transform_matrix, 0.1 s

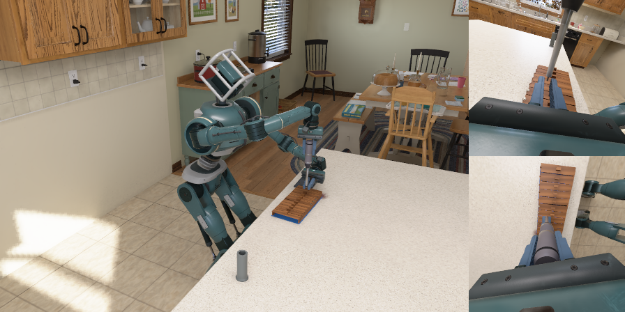R 494 3 286, 0 0 -100, -96 -29 0, 33. L 494 16 99, 3 -98 -19, -100 -3 0, 12. Base. Camera 1035 -1652 985, -45 80 -39, 87 49 0
right matrix: 0.290 -0.957 0.001 0.494 -0.957 -0.290 -0.003 0.003 0.003 0.000 -1.000 0.286; gripper: 0.033
left matrix: 0.010 -1.000 0.028 0.494 -0.191 -0.030 -0.981 0.016 0.982 0.004 -0.191 0.099; gripper: 0.012
base: 0.000 0.000 0.000

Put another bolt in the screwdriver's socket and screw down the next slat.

right matrix: 0.298 -0.955 0.001 0.494 -0.955 -0.298 -0.003 -0.004 0.003 0.000 -1.000 0.288; gripper: 0.000
left matrix: 0.025 -0.999 0.034 0.494 -0.205 -0.039 -0.978 0.024 0.979 0.018 -0.205 0.100; gripper: 0.011
